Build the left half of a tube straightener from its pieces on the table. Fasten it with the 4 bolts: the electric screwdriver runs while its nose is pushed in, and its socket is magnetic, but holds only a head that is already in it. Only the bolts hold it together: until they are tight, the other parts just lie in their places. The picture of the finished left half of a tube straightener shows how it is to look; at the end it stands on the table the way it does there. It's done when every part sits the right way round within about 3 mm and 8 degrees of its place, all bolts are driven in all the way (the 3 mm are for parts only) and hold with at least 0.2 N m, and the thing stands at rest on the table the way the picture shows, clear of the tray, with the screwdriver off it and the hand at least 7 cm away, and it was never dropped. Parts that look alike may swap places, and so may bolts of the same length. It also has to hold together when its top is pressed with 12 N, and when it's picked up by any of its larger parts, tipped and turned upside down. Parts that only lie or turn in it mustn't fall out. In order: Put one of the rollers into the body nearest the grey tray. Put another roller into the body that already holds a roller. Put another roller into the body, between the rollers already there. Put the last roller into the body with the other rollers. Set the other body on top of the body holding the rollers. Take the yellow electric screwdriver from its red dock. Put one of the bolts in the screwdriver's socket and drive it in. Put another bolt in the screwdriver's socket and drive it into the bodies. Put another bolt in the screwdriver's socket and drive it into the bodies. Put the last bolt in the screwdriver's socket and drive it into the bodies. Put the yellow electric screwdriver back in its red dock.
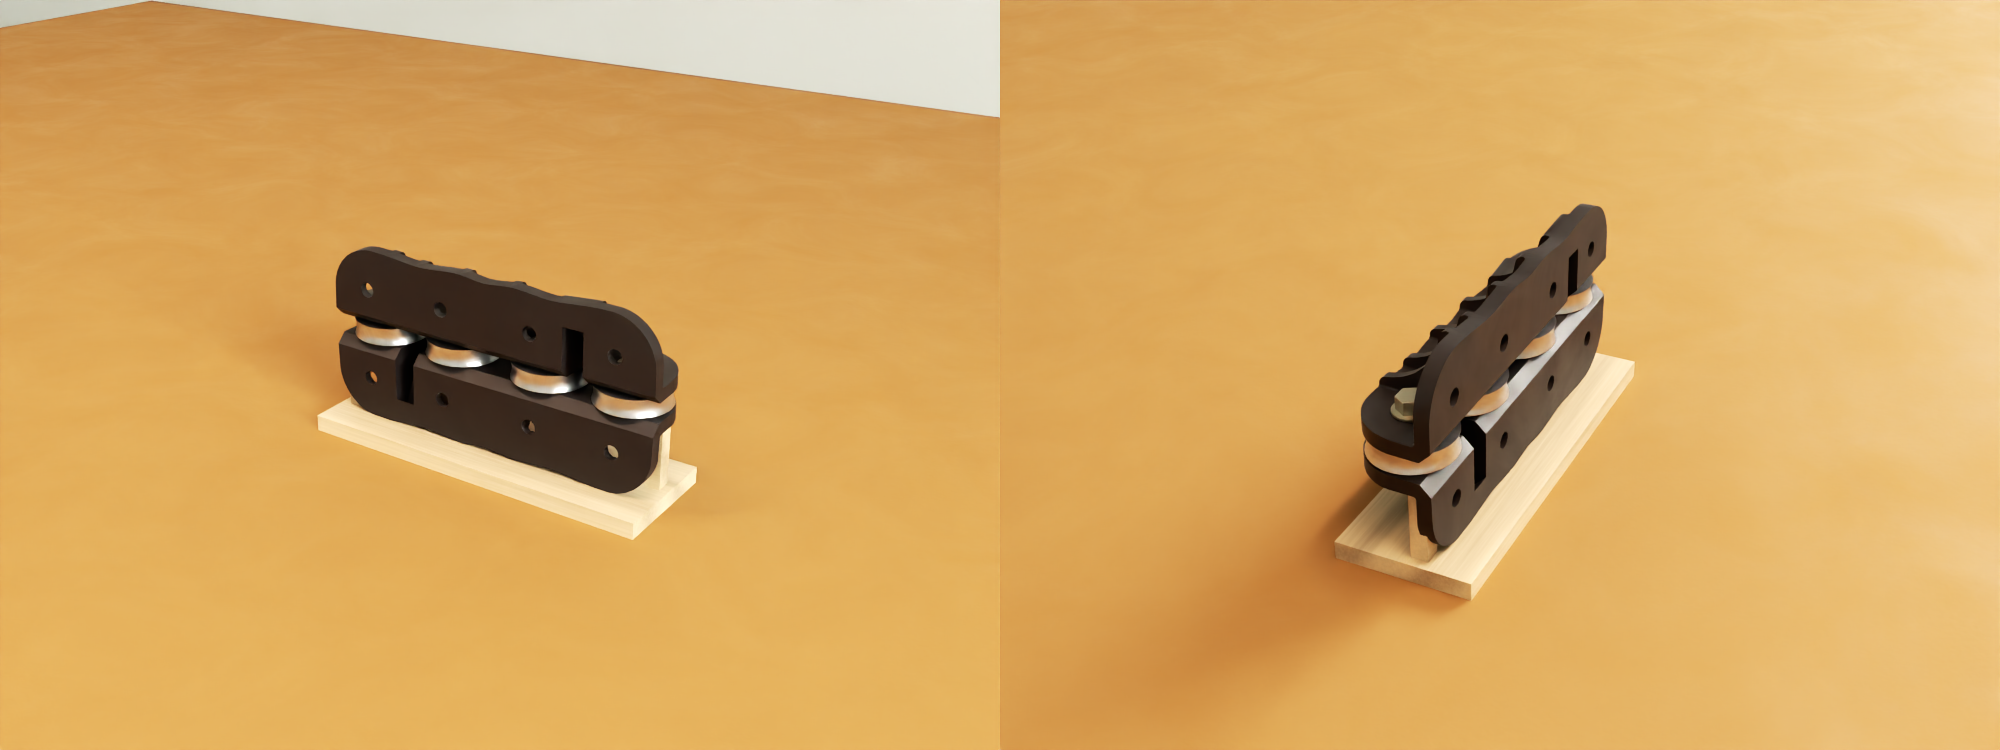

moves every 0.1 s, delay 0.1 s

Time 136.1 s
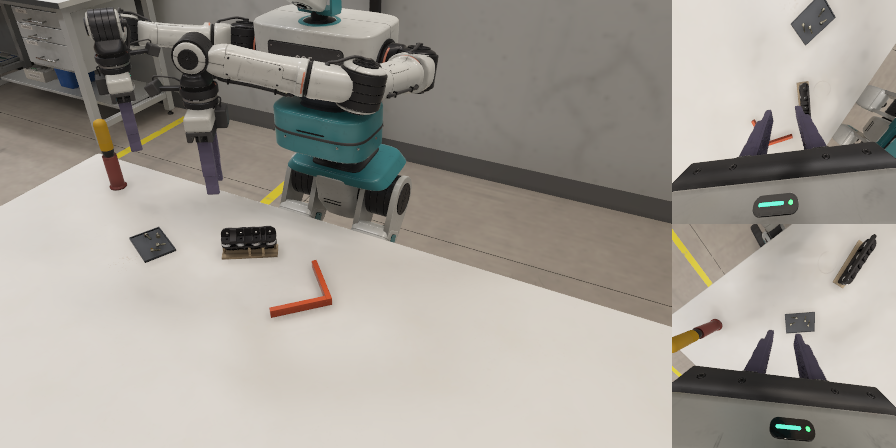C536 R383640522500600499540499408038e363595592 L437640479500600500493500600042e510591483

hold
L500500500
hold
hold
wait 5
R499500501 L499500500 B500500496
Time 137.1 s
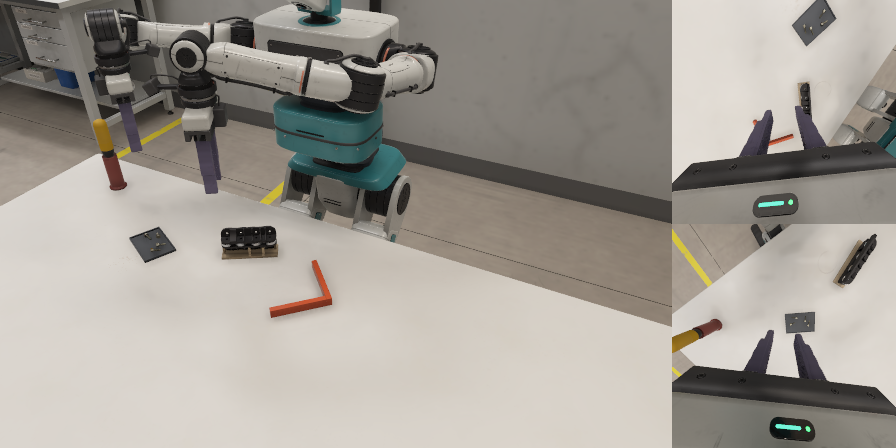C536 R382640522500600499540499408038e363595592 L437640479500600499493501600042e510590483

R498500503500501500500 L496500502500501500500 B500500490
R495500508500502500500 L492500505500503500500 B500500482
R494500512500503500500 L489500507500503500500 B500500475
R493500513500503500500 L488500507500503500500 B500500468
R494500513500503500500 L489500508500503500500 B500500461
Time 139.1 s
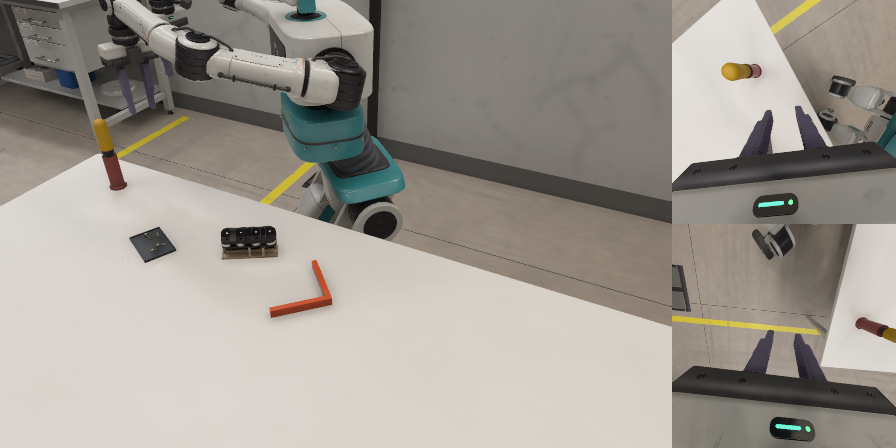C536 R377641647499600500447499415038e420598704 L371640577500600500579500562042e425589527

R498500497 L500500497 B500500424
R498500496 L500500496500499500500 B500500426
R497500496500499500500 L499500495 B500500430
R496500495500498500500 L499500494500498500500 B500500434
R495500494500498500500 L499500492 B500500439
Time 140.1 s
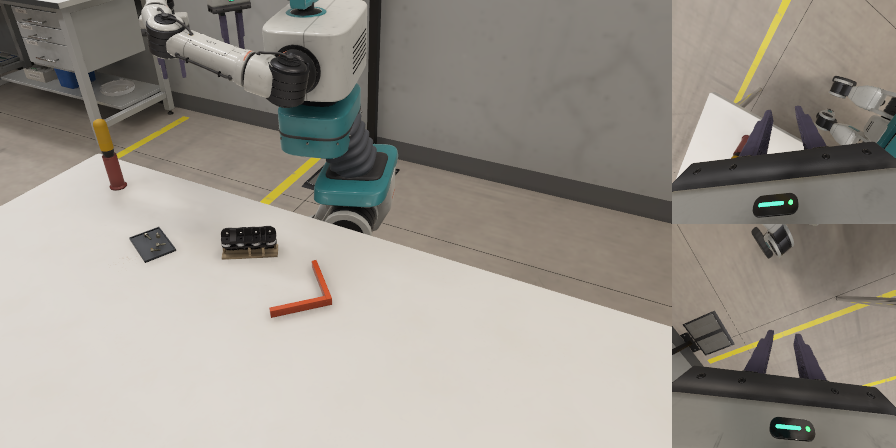C536 R413640694499600500415499447038e478597725 L378640634500600500598500521042e400589563

R489500491500497500500 L495500488500497500500 B500500476
R489500491500497500500 L495500487500497500500 B500500483
R488500491500497500500 L495500487500497500500 B500500490
R488499491500497500500 L494500487500497500500 B503500497
R489500491500497500500 L495500488500497500500 B513500500
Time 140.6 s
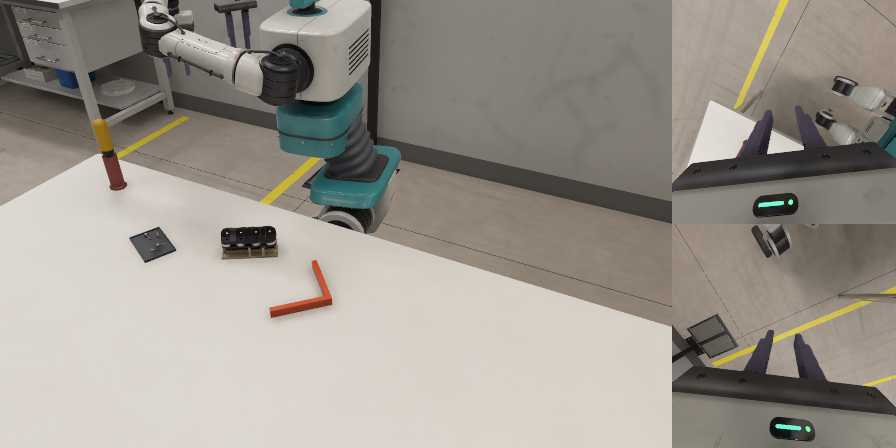C536 R416641696500600500414500449038e482595724 L380640637499600500598501519042e395590565

R492501494500498500500 L496501491 B528500500
R494502498 L496501496500499499500 B542500500
B551500500
L499501499 B553500499
L501500500 B549500499
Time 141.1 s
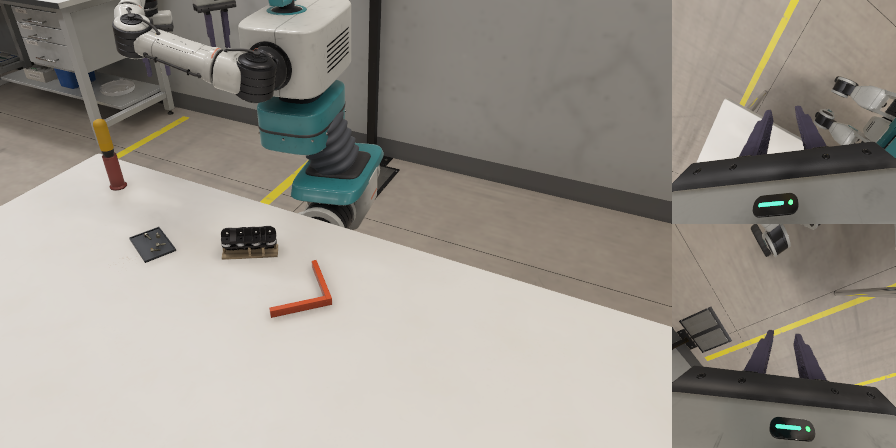C536 R397641698499600500415500447038e462595729 L362640638499600501598500522042e378590566

R501499500 B540500500
R501499499 L501499500 B526500500
B511500501
R500498498500499501500 L501499497500499501500 B501500507
R495499495500498501500 L499499492500498501500 B498500519
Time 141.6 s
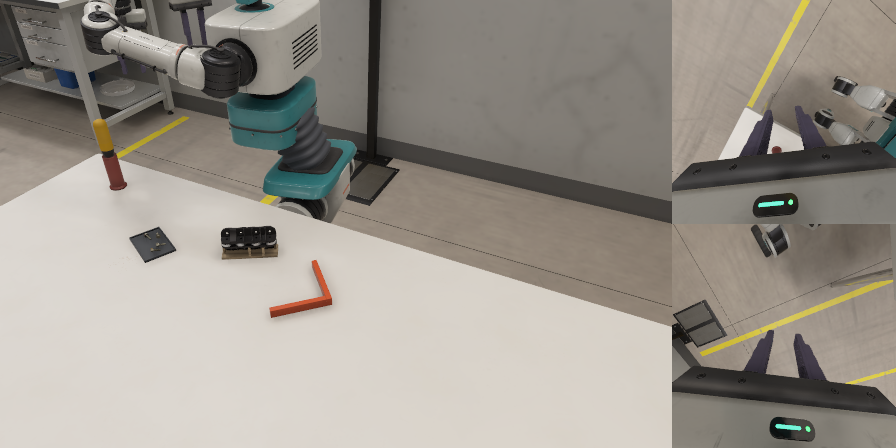C536 R378641705500600500415500447038e444595735 L344640645500600500598500522042e360590573

R487500489500496500500 L494500485500496500500 B498500533
R482501483501495499500 L492501478500495499500 B500500545
R483500481501495500500 L494500476500495500500 B501500556
R485500483500495500500 L497499478500495500500 B501500564
R488500485500496500500 L498500482500496500500 B500500569
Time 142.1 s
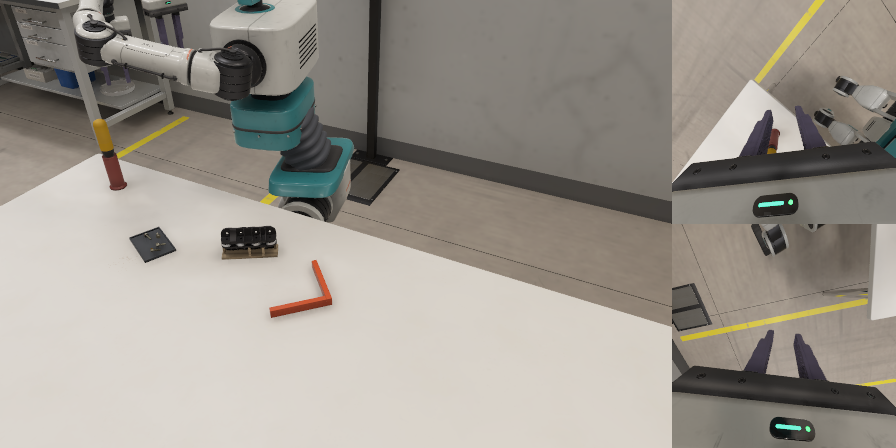C536 R360641684500600500428500430038e419594726 L338640618499600500591501542042e365590550

R492500488500497501500 L500500486500497500500 B500500572
R495499491500498501500 L501500490500498500500 B500500573
B500500571
R500500501 L500500501 B500500566
R502500507500501500500 L499500506500501499500 B500500558
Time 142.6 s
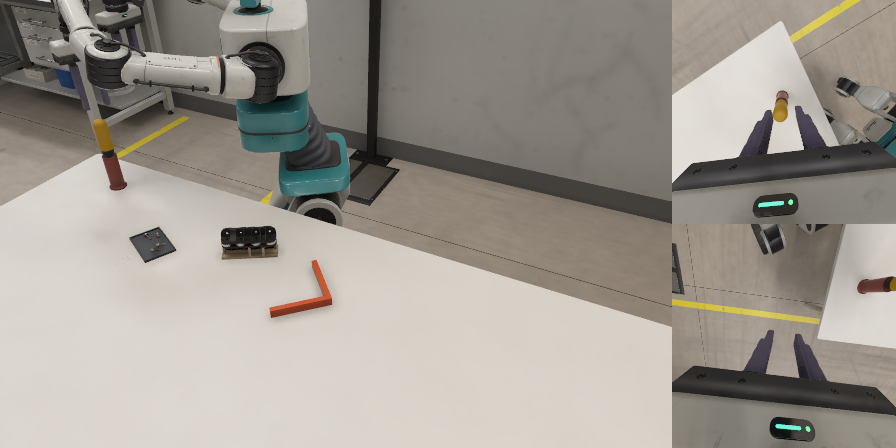C536 R339640646500600500455500411038e383593703 L340640577499600500573501569042e384591518

R504500512500503500500 L498500512500502499500 B500500548
R505500517499504501500 L496500517499504500500 B500500536
R505500521499504500500 L494500520499505500500 B500500523
R506500524500505500500 L493500523500505500500 B500500510
R506500524500505500500e513499520 L493500523500505500500
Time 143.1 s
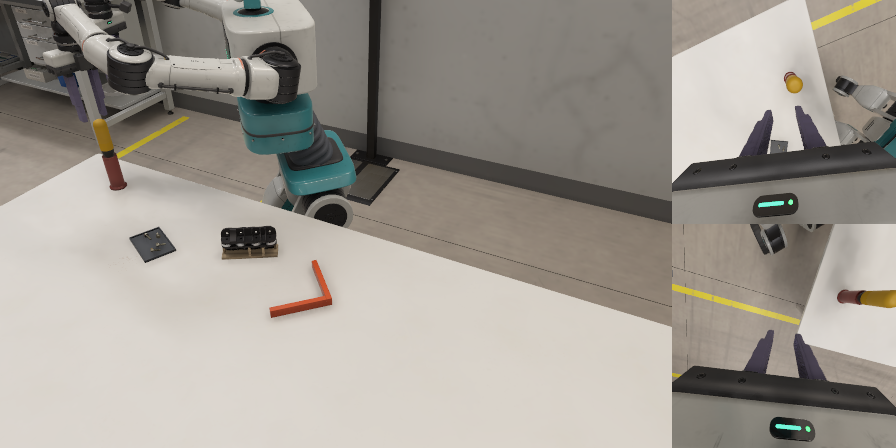C536 R335640633499600500465499406038e371595697 L343640564500600500565500576042e396590515

R506500520500505500500 L495499519500505501500
R504500512 L497499512500503501500
R502500505 L498500504
hold
L500500500
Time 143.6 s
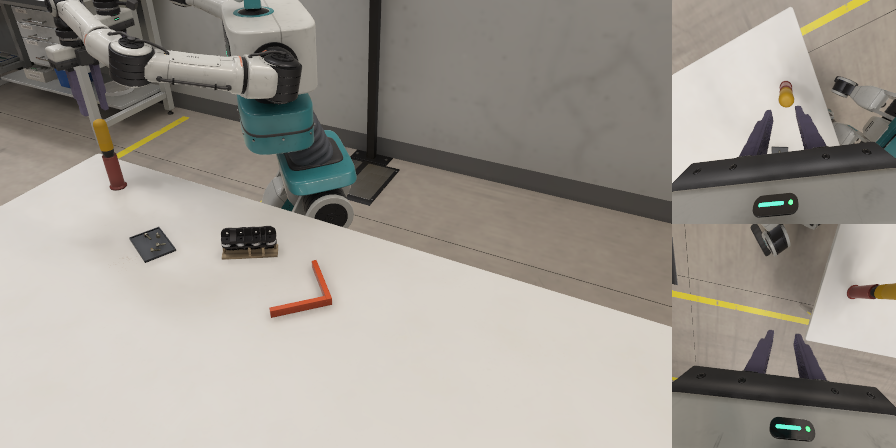C536 R337640640499600500459499409038e375595702 L341640571499600500569500573042e394590520

hold
hold
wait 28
L500501501500500500518
L498505507
L496509513500500499500
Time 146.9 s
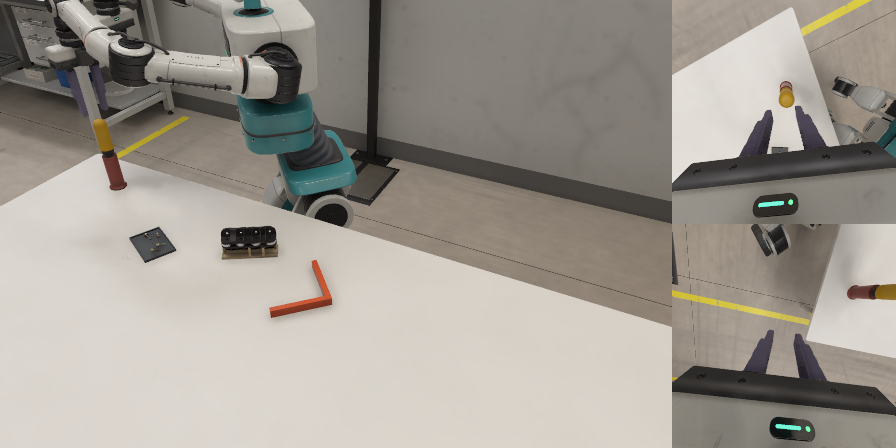C536 R337640640499600500459500409038e375595702 L341640572499600500569500573042e394590521

L497511511
L498511505
hold
L500502500
hold
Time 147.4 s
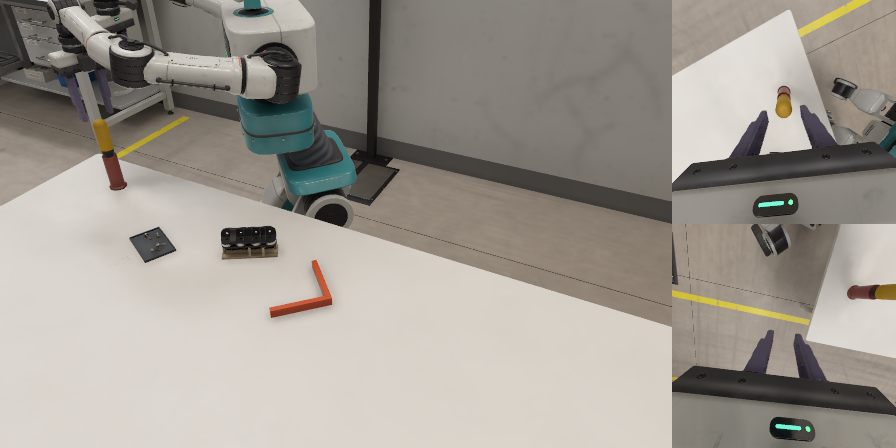C536 R337640640499600500459500409038e375595702 L340644575500600500569500573060e392592524

hold
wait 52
L500505500
L500512499
L500519499
L500524500
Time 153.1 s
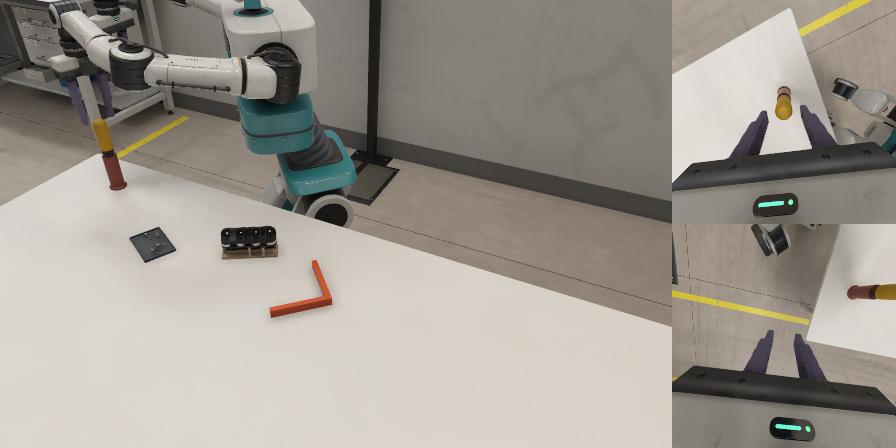C536 R337641640499600500459500409038e375595702 L340648575500600500569500573060e392594523

L500525501
L500523500
L500521500
L500521500
L500517500
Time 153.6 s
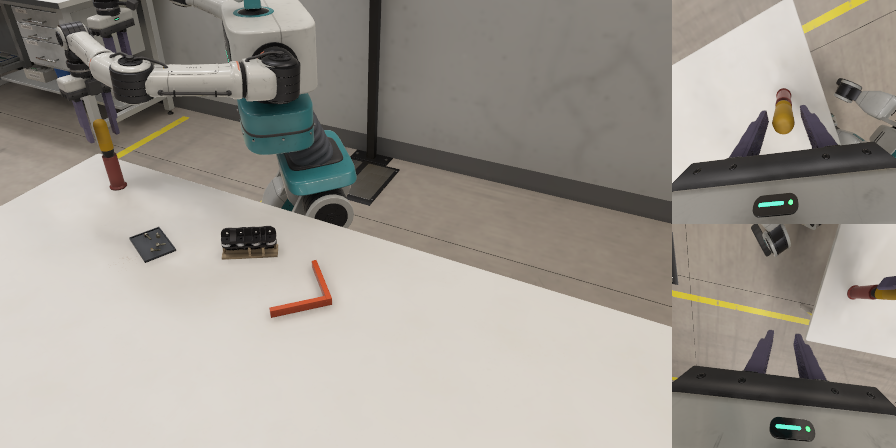C536 R337640640499600500459500409038e375595702 L340661575500600500569500573060e392600522

L500512500
L500506500
L500502500
hold
L500500500500500500460
L500500500500500500460
L500500500500500500460
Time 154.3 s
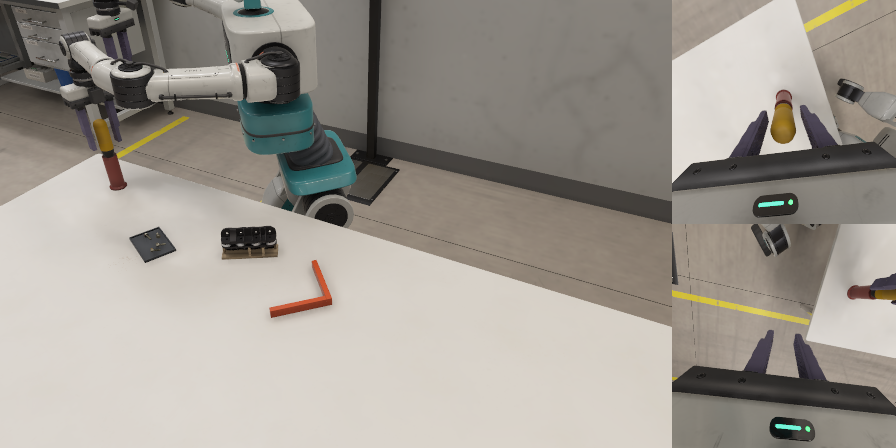C536 R337641640499600500459500409038e375595702 L340665575500600500569500573060e392603521

hold
L500500500500500500461
hold
hold
hold
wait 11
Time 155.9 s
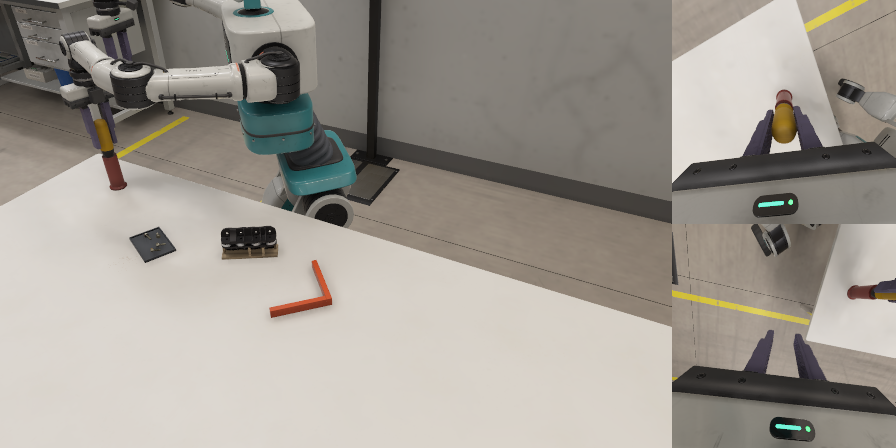C536 R337641640499600500459500409038e375595702 L340665575500600500569500573036e392603521

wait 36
L500498501
L500490500
L500478500
L500467500
L500461501
L499457501500500500500
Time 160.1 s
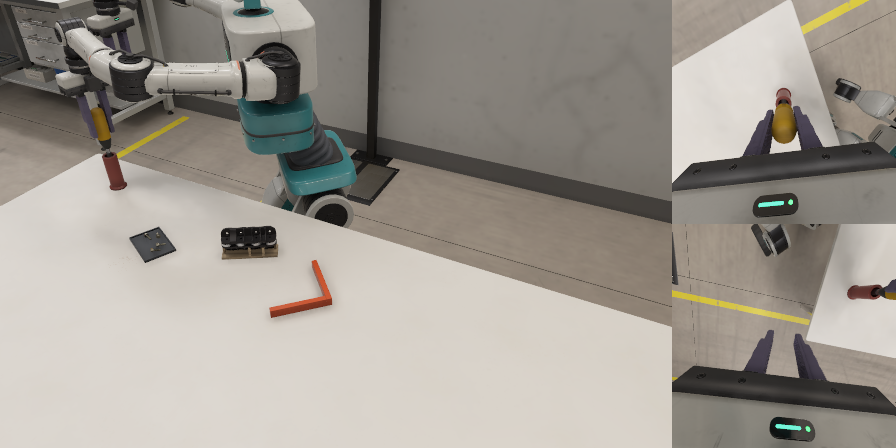C536 R337641640499600500459500409038e375595702 L340655575500600500569500573036e392599522

L499458500
L500463500
L500470499
L500478499
L500486500
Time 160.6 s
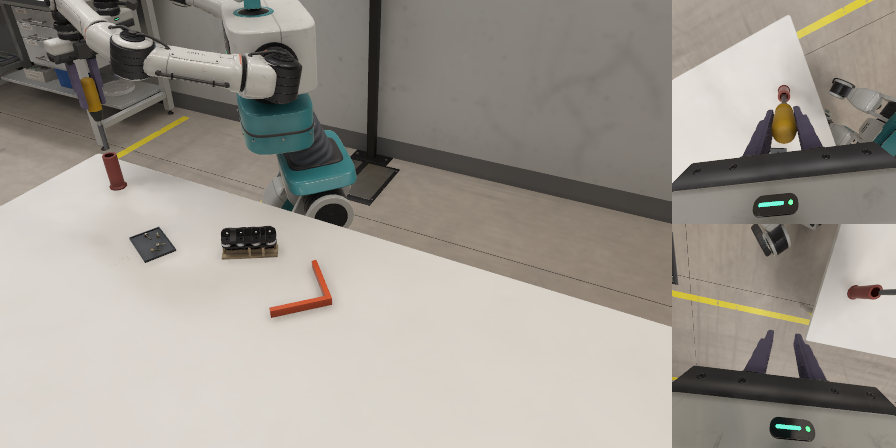C536 R337641640499600500459500409038e375595702 L339636575500600500569499573036e393588526

L500493500e502493502
hold
hold
hold
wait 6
R500500499 L500499499 B500500504
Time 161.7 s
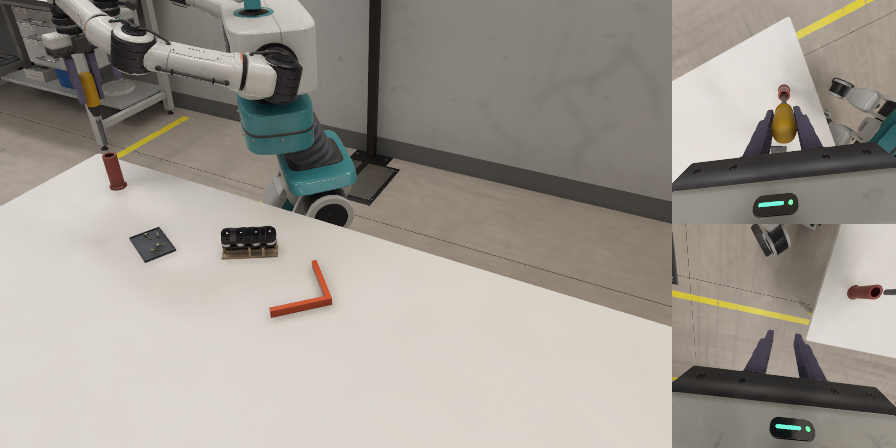C536 R337641640499600500459500409038e375595702 L339633575500600500569500573036e394586527

R499500495500499500500 L501499495500499500500 B500500512
R497500489500497500500 L503499489500497500500 B500500522
R496500484500496500500 L504499484501496500500 B500500532
R496500482500496500500 L505499483501496500500 B500500540
R497499482500497500500 L506499484500497499500 B500500548
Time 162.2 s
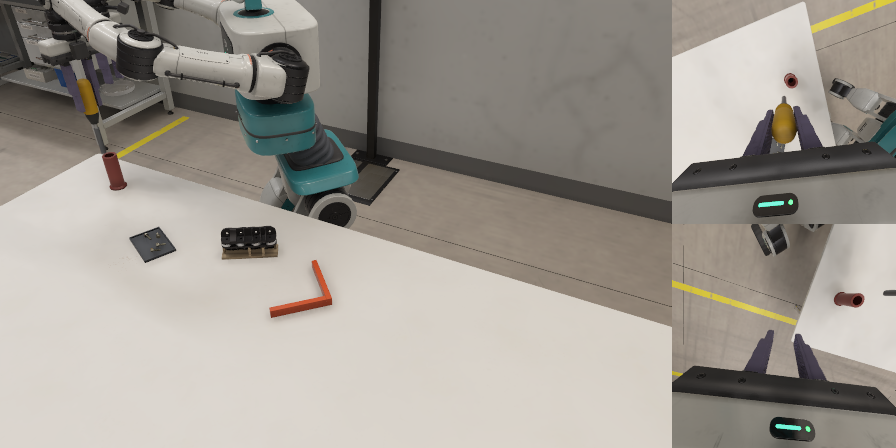C536 R333641625500600500471499404038e367594693 L343633560500600501559499580036e400586518

R498499483500497500500 L506498485499497499500 B500500555
R499500484500496501500 L507498486500496500500 B500500562
R500500485500496501500 L507499487500496500500 B500500568
R501500487500497500500 L507499489500497500500 B500500572
R501500489500498500500 L506499492 B500500575
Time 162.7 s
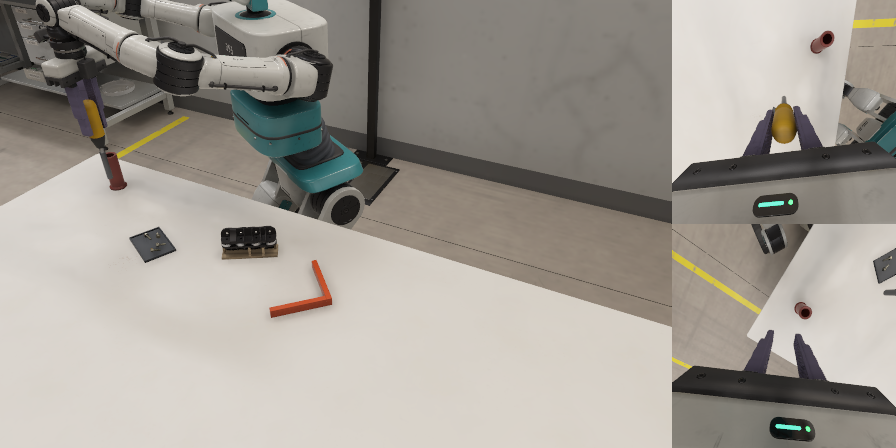C536 R332640580500600500504500400038e344593652 L364633523500600501530499596036e431586496

R502500492 L505499494500499500500 B500500578
R502500494500499500500 L505499496500498500500 B500500579
R502500496 L504499498 B500500579
R501500498499499500500 B500500578
R500500501 B500500576
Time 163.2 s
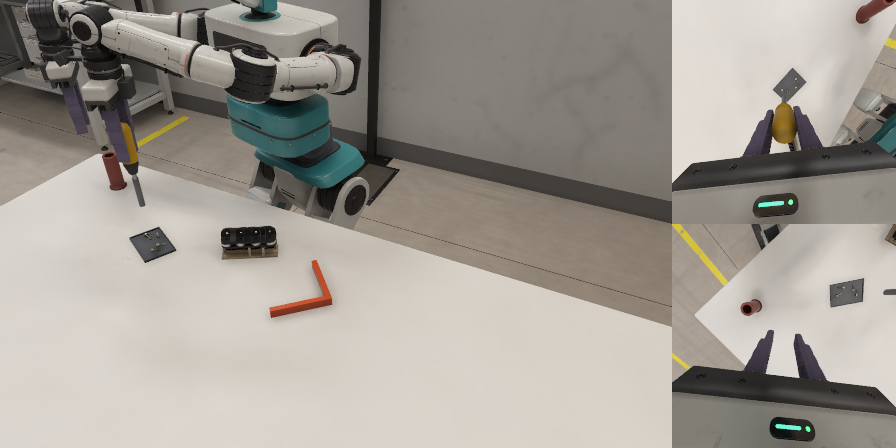C536 R345641543500600500533500405038e336593619 L391633497500600501500499600036e460587489

R499500503 L498498501500501499500 B500500573
R497499504500501501500 L495498503 B500500568
R495499506500502501500 L493499504500502500500 B500500563
R494500509500503500500 L491499504 B500500556
R493500510500503500500 L490499505499502500500 B500500549
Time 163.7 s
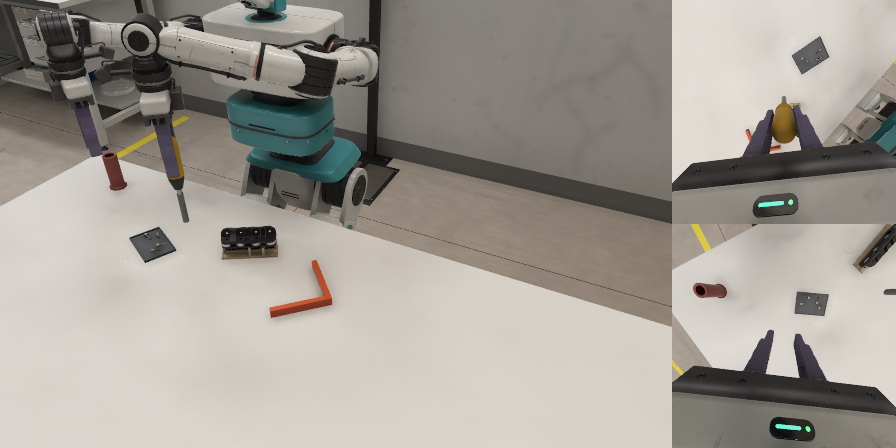C536 R362640515499600500555500417038e335593585 L419633482500600501476499597036e488586493

R491500511500503500500 L488499505499503500500 B500500541
R489500512500503500500 L486499505500504500500 B500500533
R488500513500503500500 L484498505500504500500 B500500524
R488500513500504499500 L483498506500504500500 B500500514
R487500514500504499500 L483499506500504500500
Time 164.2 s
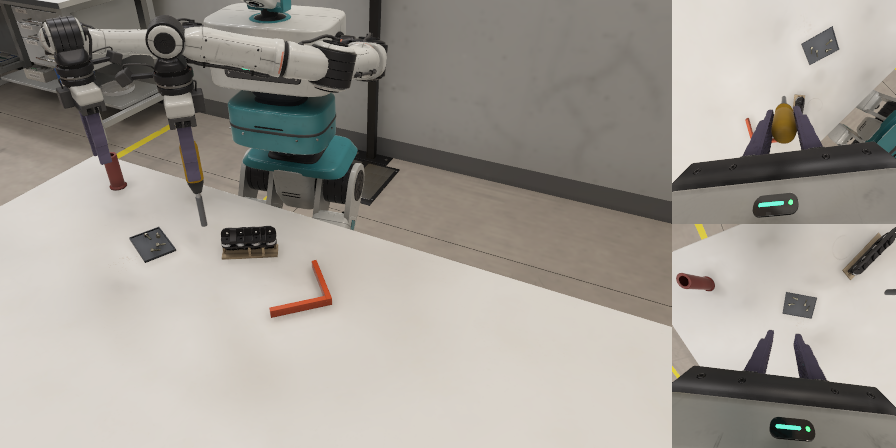C536 R368641509499600500561500421038e335594572 L427633480500600501470499595036e497586499

R488500513500504500500 L484499505499504500500
R491500510500503500500 L487499504
R495500506 L493499503500501500500
hold
hold
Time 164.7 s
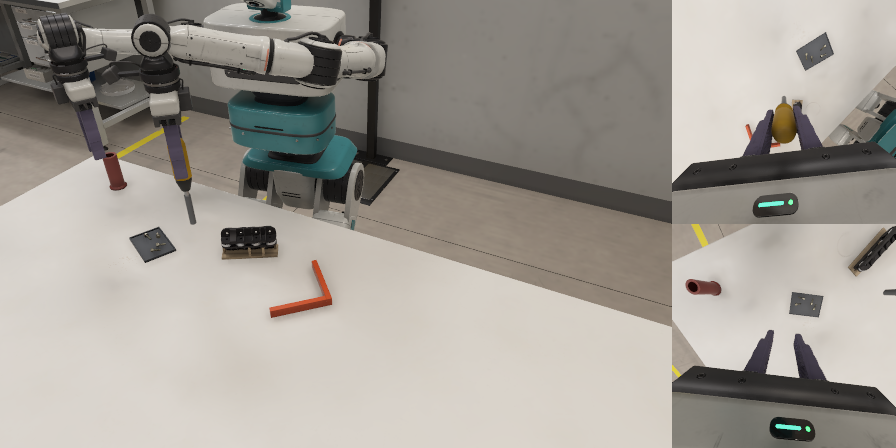C536 R364641514500600499557499418038e332596578 L421633482500600500474500597036e490586502

hold
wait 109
R500500500500500500476
R501502500500505500500 L507499500500497500500
R503505499500511500500 L516499499500492500500e519493495
R506509498500518501500 L529498498500487500500
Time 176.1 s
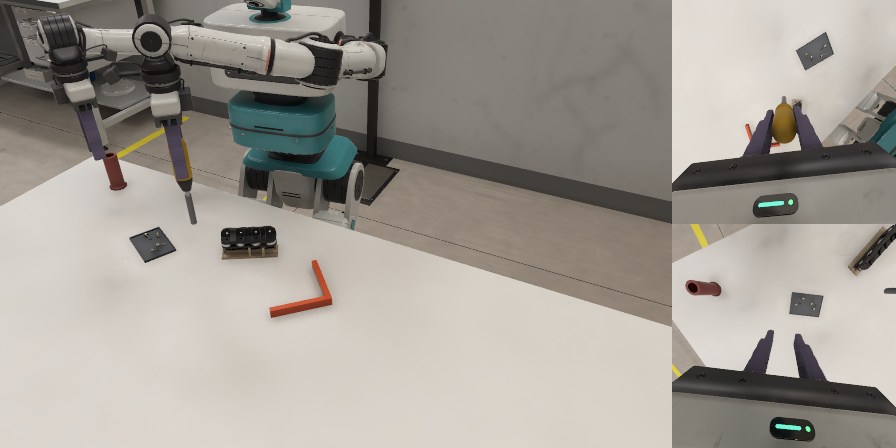C536 R364641514500600500554500416030e332596578 L422633482500600500472500596036e492586502

R508511497499525501500 L541497497500482500500
R508513497499529501500 L547498496501479500500
R508514497500530501500 L548498495501478500500e547497496
R509515498500531502500 L546498495501478500500
R509515497500531502500 L545497496501480499500
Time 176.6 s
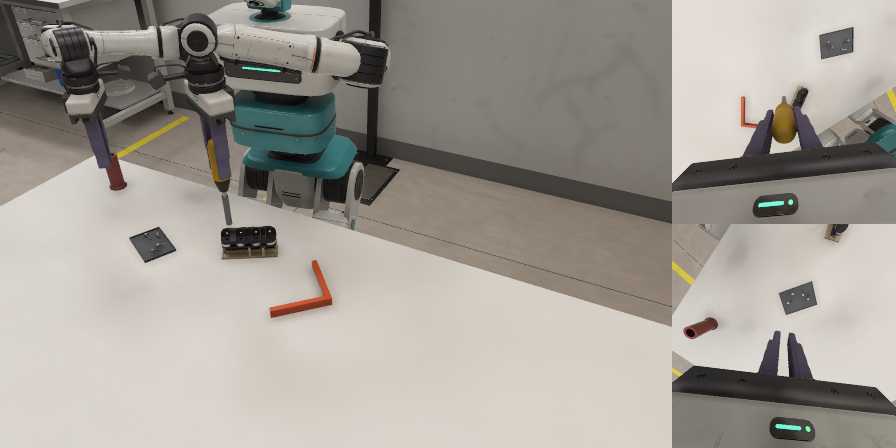C536 R367647512498600500510500401014e332597576 L444633480499600500442499581036e515584498

R508514497500531501500 L539497497500483499500
R508515497500532501500 L531498498500486499500
R509515498500532501500 L522498498500490499500
R509515498500531501500e504501493 L514499498500493500500
R509515498500531501500 L507499500
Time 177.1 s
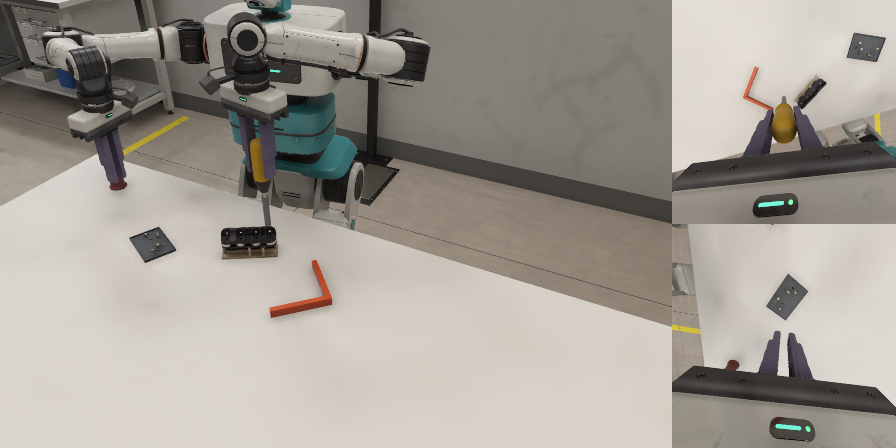C536 R372656511495600502452499412014e334599571 L463632478500600500420500560036e532584499

R510514497501531501500
R510515498501531501500 L500498500
R510515498501532501500
R510515498501532500500
R510515497501531500500
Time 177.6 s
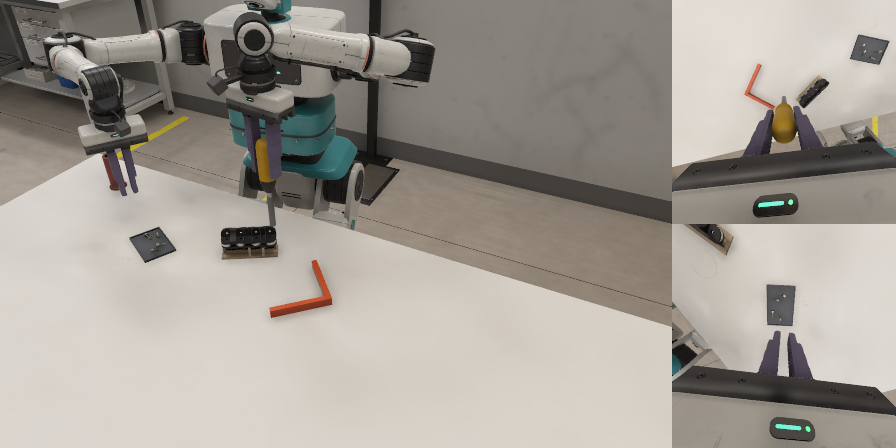C536 R378664511495600507411499455014e337601566 L465632478500600500418500558036e534585499

R510515497501531500500
R510515497501531500500
R509514497501532500500e503503495
R510514497501532500500
R510515497501531500500 L500499500500499500500
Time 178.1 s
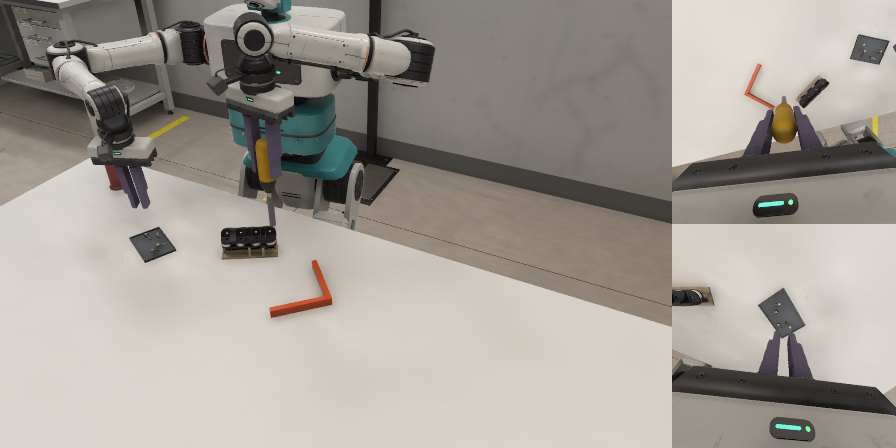C536 R384672509500599511401499514014e339604562 L465632478500600500418500558036e534584499

R510516498501531500500
R510515498500531499500
R510515497500531499500
R510516497501530499500
R510518496501528499500
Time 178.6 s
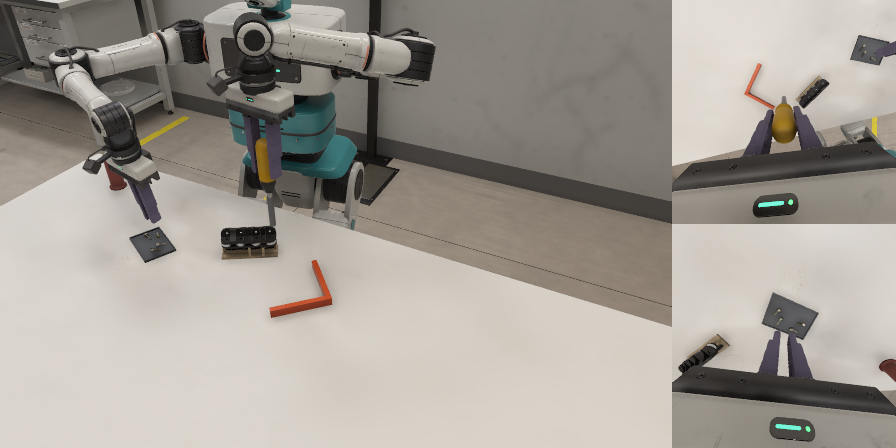C536 R390681508508599510426499568014e340608561 L465632478500600500418500557036e534584499

R507522497500522499500
R504525498500515500500
R502522499500508500500
R501516499
R500508500
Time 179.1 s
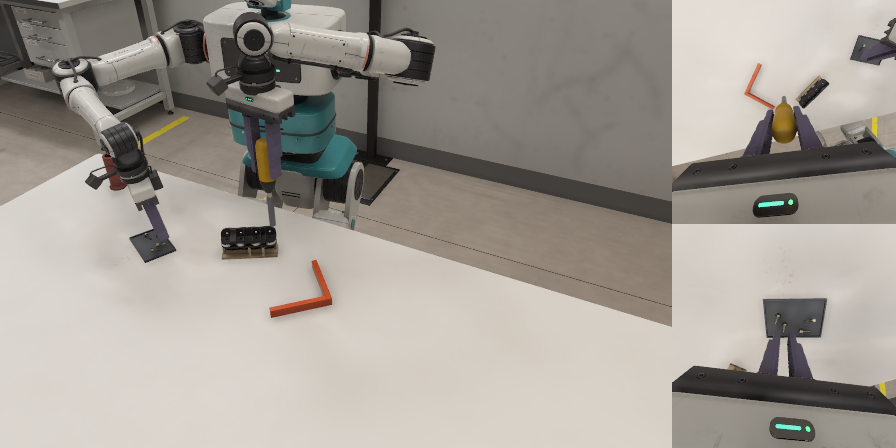C536 R394693506512599508455498589014e341614561 L465632478500600500418500557036e534584499

R500503501
hold
hold
hold
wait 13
R500501500e500497499
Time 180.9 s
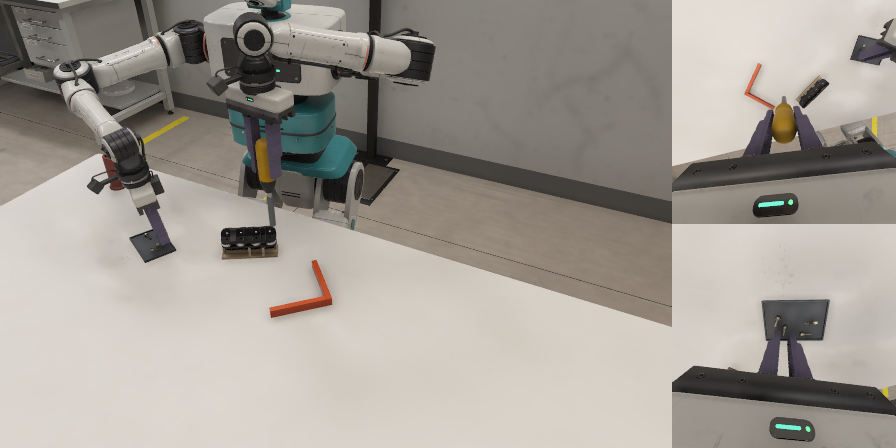C536 R394695506512599507455499589014e341615561 L465632478500600500418500557036e534584499

R500504500
R500506501500499500500
R500507500
R500507500
hold
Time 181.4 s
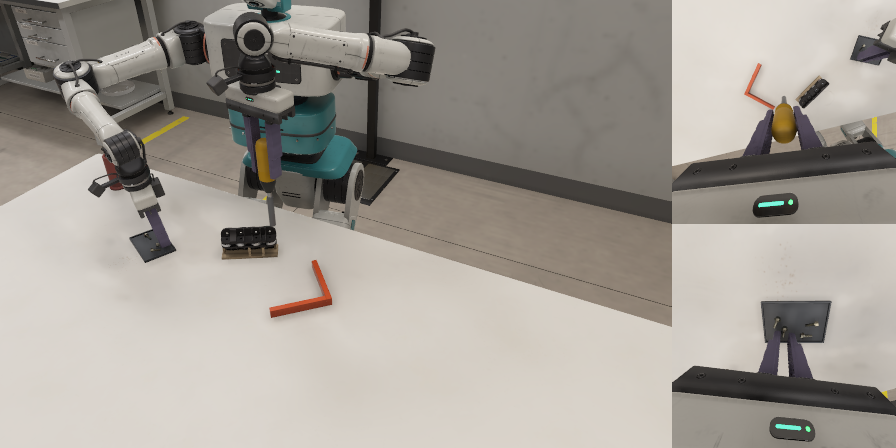C536 R394697507512599507454499589014e341615560 L465632478500600500418499557036e534584499

R500503501500500500486
hold
hold
hold
hold
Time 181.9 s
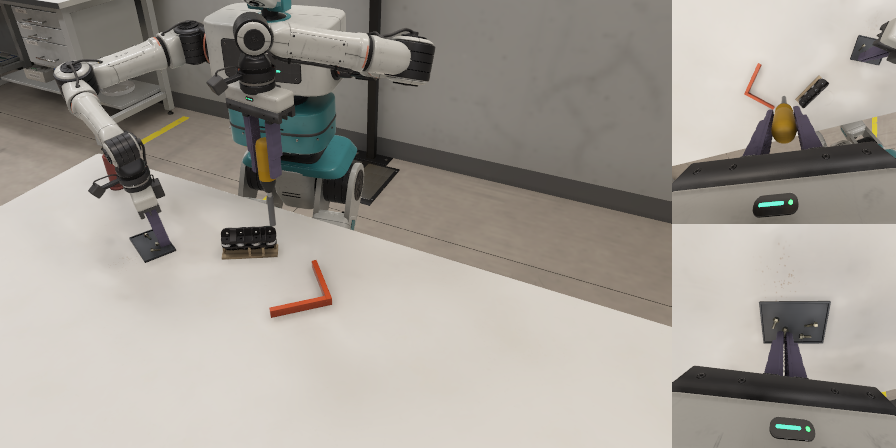C536 R393698507512599508454498589003e341616560 L465632478500600500418500557036e534584499

hold
hold
hold
hold
hold
